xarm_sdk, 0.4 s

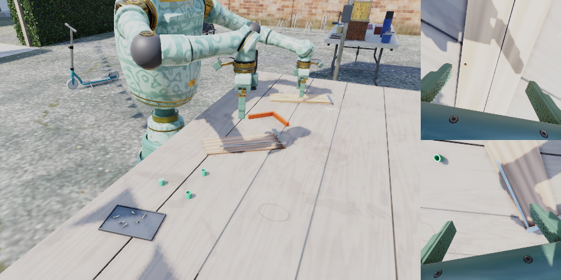R 466 -230 195, 0 0 -100, -34 94 0, 110. L 533 449 49, 0 0 -100, 32 -95 0, 110. Base. Camera 778 -1099 577, -39 79 -48, 90 44 0
right.set_servo_cartesian([466.0, -229.7, 195.0, -179.9, 0.2, -160.1])
right.set_gripper_position(850)
left.set_servo_cartesian([533.4, 449.4, 48.7, 179.9, 0.0, 18.4])
left.set_gripper_position(850)
base.move(0.0, 0.0, 0.0)

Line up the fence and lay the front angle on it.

right.set_servo_cartesian([466.0, -229.7, 194.9, -179.9, 0.1, -160.1])
left.set_servo_cartesian([530.7, 447.9, 23.7, 179.8, -0.1, 18.4])
base.move(0.0, 0.2, 0.0)
